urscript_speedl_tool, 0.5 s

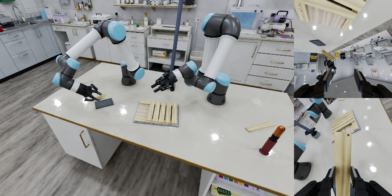R -377 648 894, 73 66 20, -23 50 -83, 36. L 41 558 853, -87 42 -24, 24 -6 -97, 54. Camera 805, -2 60 80, 100 3 0

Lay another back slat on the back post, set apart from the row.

speedl(in_tool([0.206, -0.040, 0.107, 0.39, 0.64, -0.61]), a=5) # right
rq_move(159) # right
speedl(in_tool([-0.022, 0.000, 0.012, -0.01, -0.12, 0.13]), a=5) # left
rq_move(94) # left
